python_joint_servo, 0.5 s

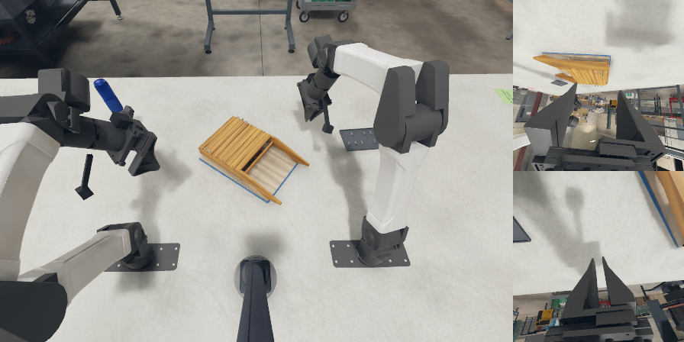R joints 14 26 82 52 86 -1, 476 -185 841, 32 15 -94, -28 96 5, 14. L joints -5 -37 121 68 59 -47, 247 256 940, 45 -48 -75, 75 66 3, 70. Camera -90 -1 1392, 55 -1 -84, -2 -100 0
right.servo_j([0.247, 0.454, 1.427, 0.905, 1.508, -0.018])
right.gripper.move(0.014)
left.servo_j([-0.093, -0.649, 2.106, 1.194, 1.024, -0.820])
left.gripper.move(0.070)

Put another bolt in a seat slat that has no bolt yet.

right.servo_j([-0.011, 0.521, 1.367, 1.120, 1.533, -0.064])
